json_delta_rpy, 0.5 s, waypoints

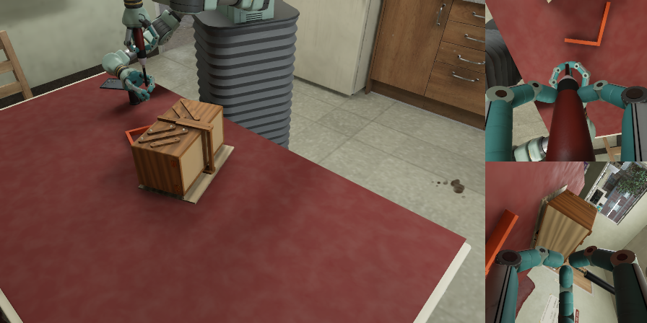R 466 168 128, -40 90 -20, -8 18 98, 9, tips 0 -12 132, 11 6 132, -11 6 132. L 465 166 299, 0 2 -100, 75 66 1, 26, tips 0 23 132, 18 -9 132, -18 -8 132. Base. Camera 634 1547 835, -29 -74 -61, -93 37 -1

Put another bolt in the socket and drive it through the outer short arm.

{"right": {"position": {"x": -0.3, "y": -0.1, "z": 0.2}, "rotation": {"roll": -0.1, "pitch": 0.0, "yaw": -0.1}, "grip": 0.07, "thumb": {"thumb_x": 0.0, "thumb_y": 0.1, "thumb_z": 0.0}, "index": {"index_x": -0.4, "index_y": -0.2, "index_z": 0.0}, "middle": {"middle_x": -0.3, "middle_y": 0.1, "middle_z": 0.0}}, "left": {"position": {"x": -0.5, "y": -0.8, "z": 20.7}, "rotation": {"roll": 0.0, "pitch": -0.1, "yaw": -0.1}, "grip": 0.08, "thumb": {"thumb_x": 0.0, "thumb_y": -15.0, "thumb_z": -9.0}, "index": {"index_x": -18.0, "index_y": 10.0, "index_z": -15.0}, "middle": {"middle_x": 17.9, "middle_y": 11.1, "middle_z": -15.0}}, "base": {"forward": 0.1, "left": 0.0, "turn_left": 0.0}}
